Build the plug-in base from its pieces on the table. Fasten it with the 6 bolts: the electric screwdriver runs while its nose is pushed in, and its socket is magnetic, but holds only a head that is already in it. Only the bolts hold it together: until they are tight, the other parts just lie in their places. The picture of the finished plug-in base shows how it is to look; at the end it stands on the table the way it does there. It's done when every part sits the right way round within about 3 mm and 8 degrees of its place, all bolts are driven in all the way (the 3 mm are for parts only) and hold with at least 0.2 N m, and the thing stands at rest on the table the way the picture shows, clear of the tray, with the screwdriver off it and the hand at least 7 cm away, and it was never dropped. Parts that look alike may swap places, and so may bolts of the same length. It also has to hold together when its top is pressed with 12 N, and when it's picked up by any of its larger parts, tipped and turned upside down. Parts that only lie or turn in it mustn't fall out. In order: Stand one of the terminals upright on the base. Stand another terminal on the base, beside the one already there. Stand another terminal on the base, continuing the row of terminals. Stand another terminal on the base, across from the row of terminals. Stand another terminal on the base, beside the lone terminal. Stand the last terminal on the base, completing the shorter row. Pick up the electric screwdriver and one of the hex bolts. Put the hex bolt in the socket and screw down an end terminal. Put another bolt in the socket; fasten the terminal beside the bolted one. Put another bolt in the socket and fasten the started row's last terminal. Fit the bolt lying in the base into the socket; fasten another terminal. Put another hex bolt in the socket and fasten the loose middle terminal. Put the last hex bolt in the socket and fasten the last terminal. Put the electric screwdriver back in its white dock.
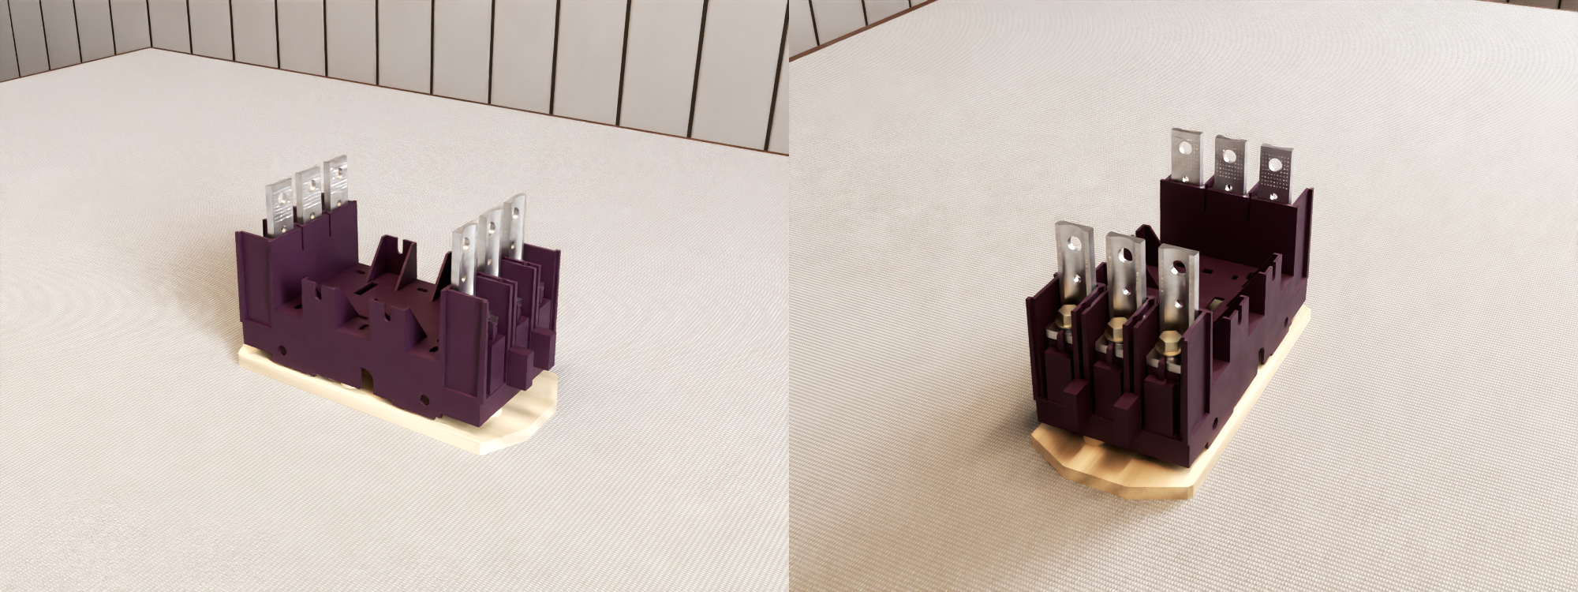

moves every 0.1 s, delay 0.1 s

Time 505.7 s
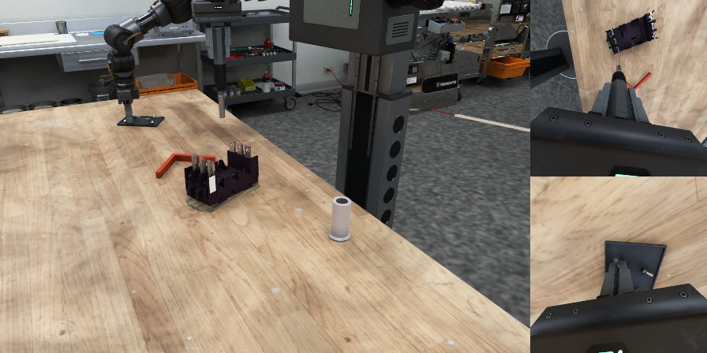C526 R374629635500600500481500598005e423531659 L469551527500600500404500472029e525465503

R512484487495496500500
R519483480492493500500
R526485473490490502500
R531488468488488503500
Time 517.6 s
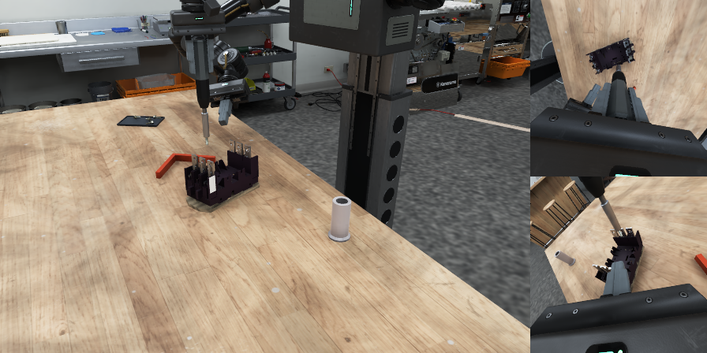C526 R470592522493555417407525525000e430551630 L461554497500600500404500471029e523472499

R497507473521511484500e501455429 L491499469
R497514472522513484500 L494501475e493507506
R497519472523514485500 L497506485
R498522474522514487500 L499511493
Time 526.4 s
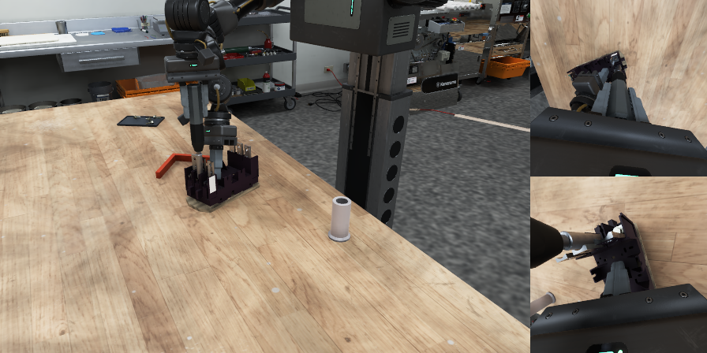C526 R467619496497592461436528572000e453543581 L459576488500600499404500471029e519495493

hold
hold
hold
hold
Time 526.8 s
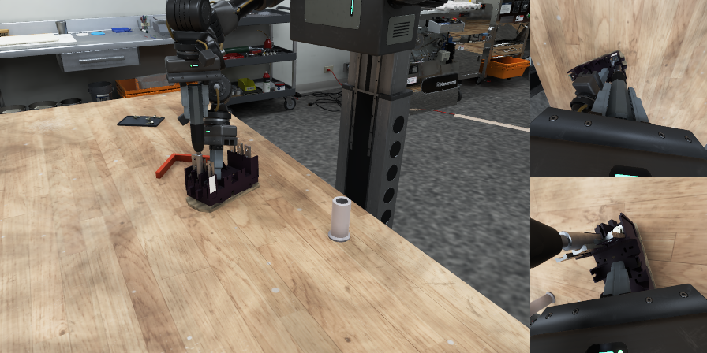C526 R467619496497592461436528572000e453543581 L459576488499600499404499471029e519495493

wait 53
L500506500
L500504500
L499499499e500495502
L499494499
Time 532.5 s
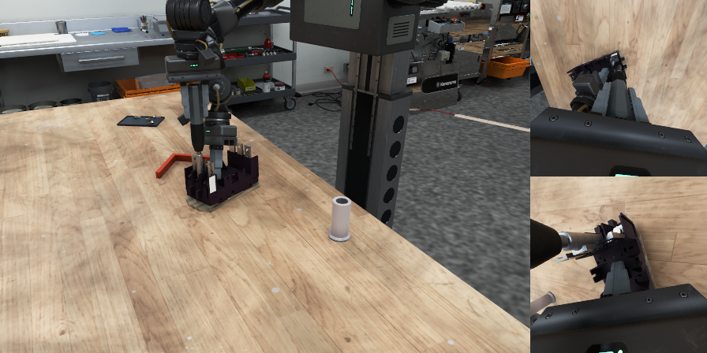C526 R467619496497592462436528572000e453543581 L459575488499600499404499471029e519494493

L498493499e499490504
L498491498
R500507501 L499491498
R500503502 L499493498e501491503
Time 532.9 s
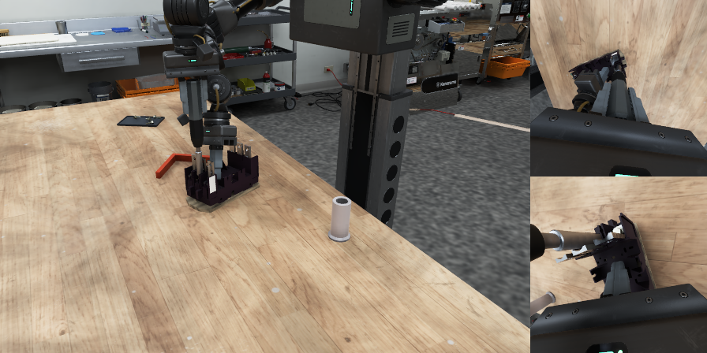C526 R467619496497592462436528572000e453543581 L459572487500600500404500472029e519491494

R500496505 L498489498
R500487508 L499483499e501484506
R500479510 L499477500
R500477510 L500476500
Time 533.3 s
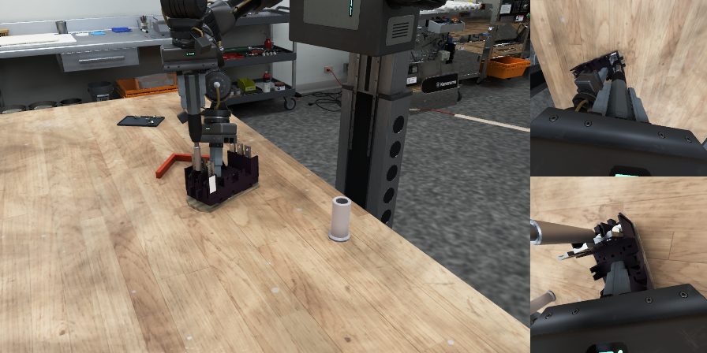C526 R466616498497593462436527572000e450541583 L458567486500600500404500471029e519485496

R498482512501501500500 L500478500
R494488516501502499500 L499483502
R490494523502503498500 L501487510e503486503
R486499531502505498500 L505491520
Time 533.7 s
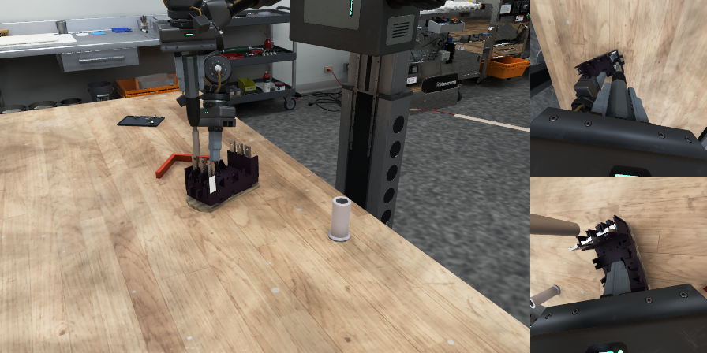C526 R465609504497593463438527573000e445539588 L458559487500600500404500471029e520480499

R482501539503506498500 L509491530e510482496
R480502544503506497500e476494532 L511492537
R478502547504507497500e474488535 L512492542e508484500
R477502549504508497514e475485537 L512492544
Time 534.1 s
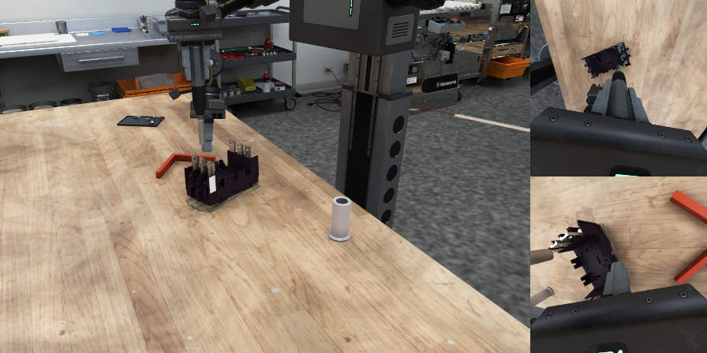C526 R457609521497594467446526580000e435537601 L461556500500600499404500471029e524473497

R477503549504507497506 L512492545e504485506
R477503547504507497500 L513492544
R478504547504508497500 L512493538
R478504547504508497507e485490539 L510494530e500492508
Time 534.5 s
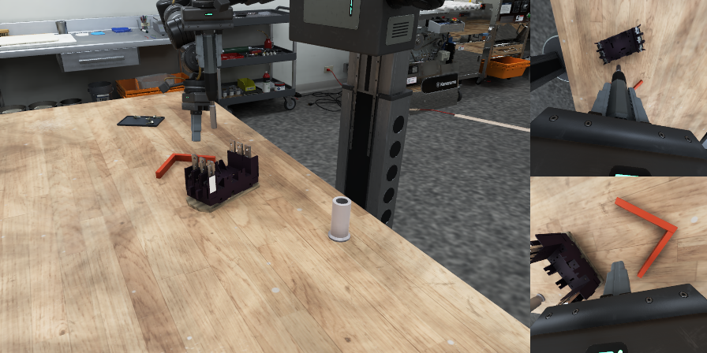C526 R447610541498596472456524587000e427535618 L467553519500600499404500471029e525469500

R478503548504507497500 L507496521
R478502548504507498506e489489541 L505497514
R477503548504508498500 L503498508
R476502549504508498500
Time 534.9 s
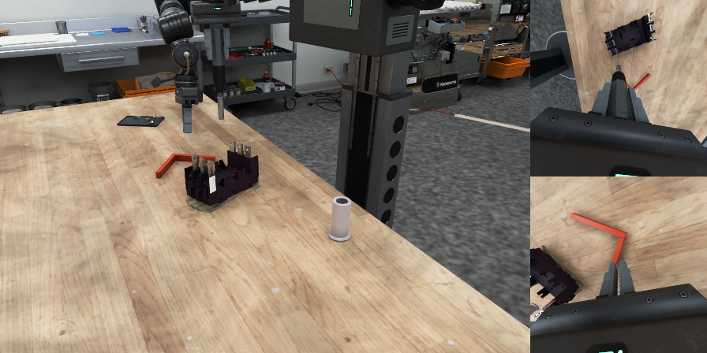C526 R438612562498597478467520592006e423530636 L469552527500600500404500471029e525467502

R477502548503507498500 L500499501
R478502548503507498503
R478502548504508498500
R477502548504508499500
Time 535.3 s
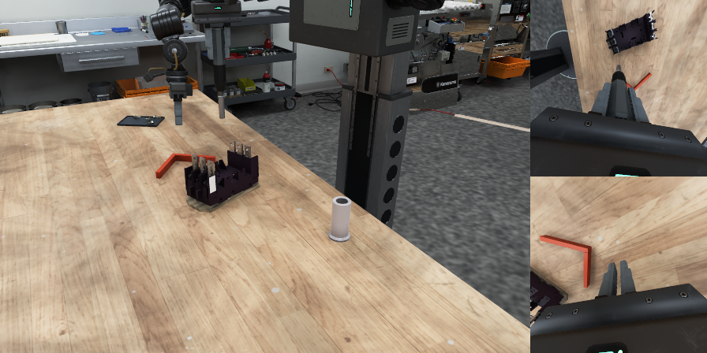C526 R428612583499598483478517596008e422528654 L469552527500600500404500471029e525467502

R477502547504508499500
R478502547504508499500e505491534
R479502546504508499500
R478503547504508499503
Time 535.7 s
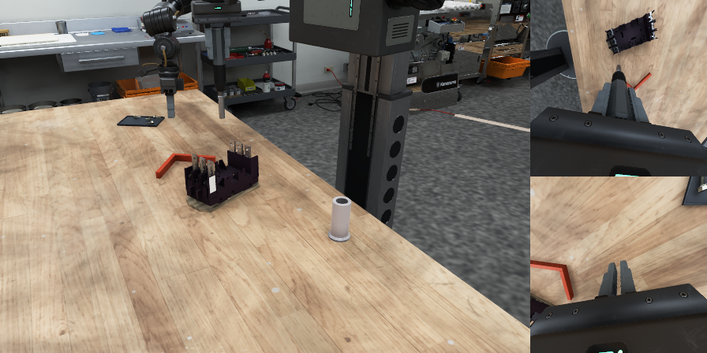C526 R418613603499599488490512599008e424525669 L469551527500600500404500471029e525467502

R478504548504508499500
R477504548504507499500
R478503547504507499500
R478503546504508499500
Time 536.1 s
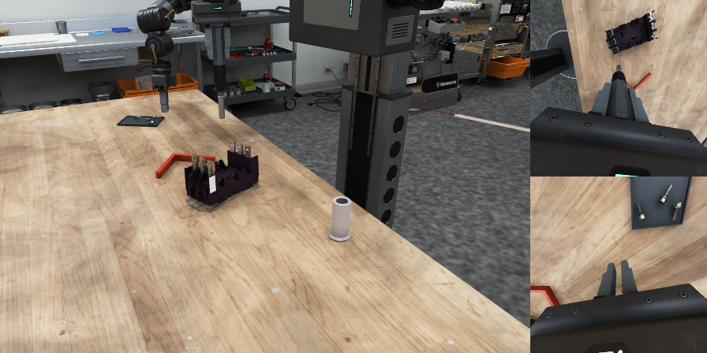C526 R409615623500600494501506600011e428524681 L469552527500600500404500471029e525467502

R479505543503508500500
R481508539503506500504
R484509532503505500500
R489510523502504500500
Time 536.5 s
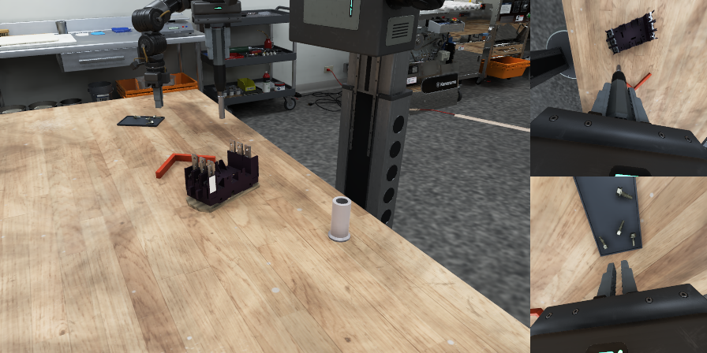C526 R400618641500600498511502599012e431523687 L469552527500600500404500471029e525467502

R494510515501503501497
R497508508
R499505503
hold
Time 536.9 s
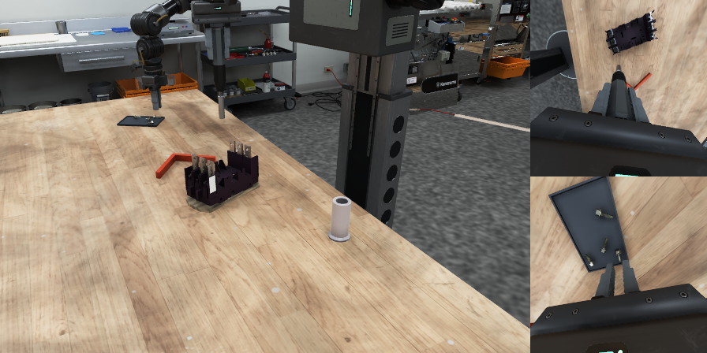C526 R397621646500600500515500599012e432525688 L469552527500600500404500471029e525467502

hold
hold
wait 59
R500501500
R500504500
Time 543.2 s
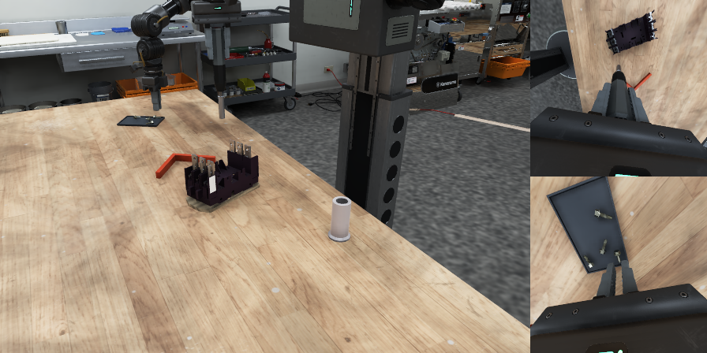C526 R397622646500600500515500599012e432525688 L469552527500600500404500471029e525467502

R500507500
R500509500e498501495
R500510500
R501511500500500500500
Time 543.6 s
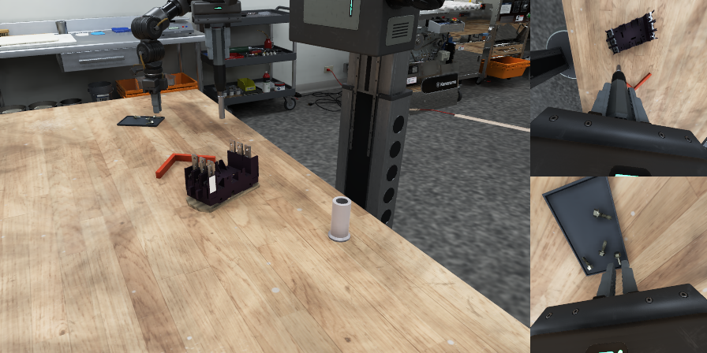C526 R397625646500600500515500599012e431525686 L469551527500600500404500471029e524467502

R502510500
R501508500
R500505500
R500503501
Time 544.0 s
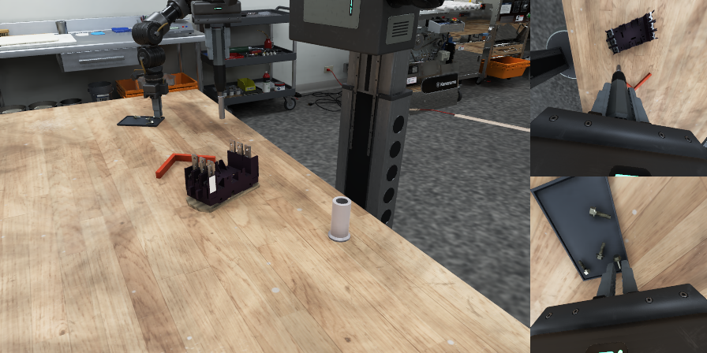C526 R398629646500600500515500599012e431527685 L469552527500600500404500471029e524467502

hold
hold
R501500500500500500488
hold
hold
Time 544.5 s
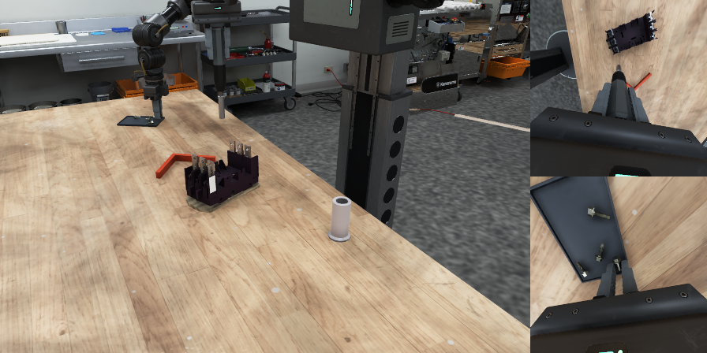C526 R398630646500600500515500599011e431528685 L469552527500600500404500471029e524467502

hold
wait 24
R500499500
R500497500
R500494500
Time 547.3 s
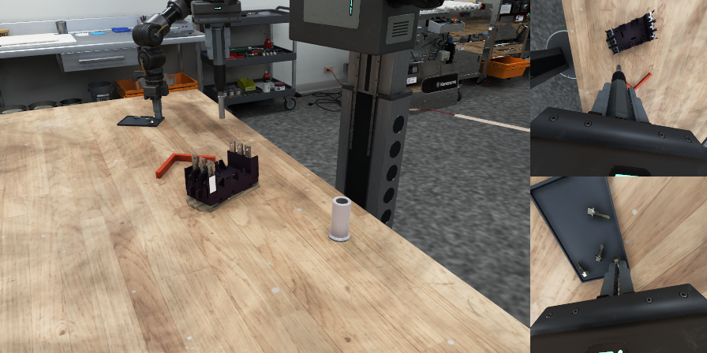C526 R398630646500600500515500599005e431527685 L469552527500600500404500471029e524467502

R502489497499498500500
R505486492498496500500
R509484485495493499500
R514484478492490499500
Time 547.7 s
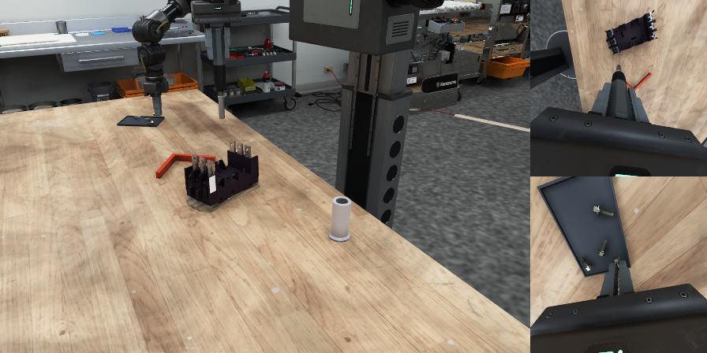C526 R399625644500600498511502599005e432525687 L469552527500600500404500471029e524467502

R519486470489486499500
R523489462487483500500
R526490459486481501500
R528490457484480502500
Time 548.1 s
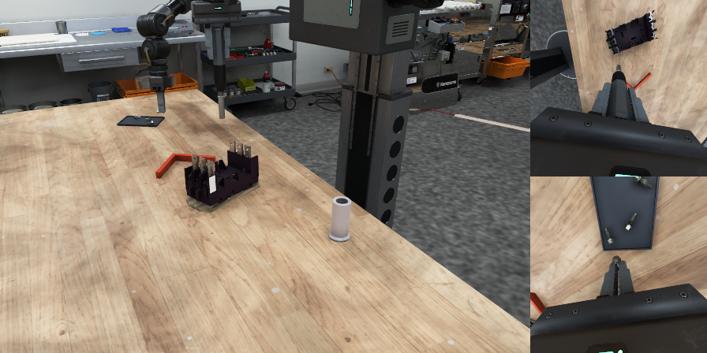C526 R407620630503598482489518598005e433524690 L469552527500600500404500471029e524467502

R528490457483480503500
R528489457483480504500
R528489456483480505500e500502500
R529489455483481506500
